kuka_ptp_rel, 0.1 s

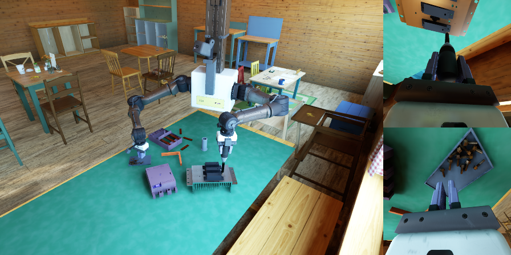R joints 62 52 -77 93 72 -83 -131, 529 -329 61, -1 -2 -100, -15 -99 3, 10. L joints 106 40 -104 89 102 -86 -109, 584 234 300, 2 -1 -100, -42 91 -1, 37. Torso joints 307. Base. Camera 1535 409 1024, -80 -30 -53, -36 93 0

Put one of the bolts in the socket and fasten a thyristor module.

R: PTP_REL {A1 0.23, A2 -0.53, A3 0.04, A4 -0.45, A5 0.86, A6 -0.90, A7 0.33}
L: PTP_REL {A1 0.49, A2 -0.14, A3 -1.22, A4 0.13, A5 0.56, A6 0.74, A7 0.01}
L: GRIP(0.5)
SET_torso({t1 -1.5})
